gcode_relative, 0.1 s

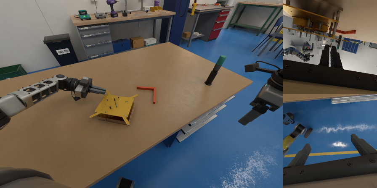R 423 -300 195, 0 0 -100, 79 -61 0, 108. L 479 323 102, 22 -92 -32, 97 23 1, 6. Base. Head 14 45. Camera 119 19 503, 69 17 -71, 24 -97 0

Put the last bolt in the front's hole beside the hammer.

T2 G91 G1 X-0.2 Y-0.8 Z-2.8 A0.0 B0.0 C0.0 S0.4
